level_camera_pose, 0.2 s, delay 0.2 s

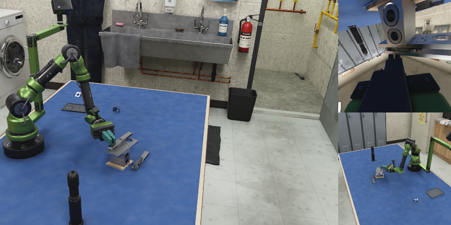R -195 718 1228, 53 3 -84, 85 -1 53, 6. Camera 832, 3 42 91, 100 -6 0
R451680557553503416585499553006

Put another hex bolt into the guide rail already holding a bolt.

R451680557553503416584499553000
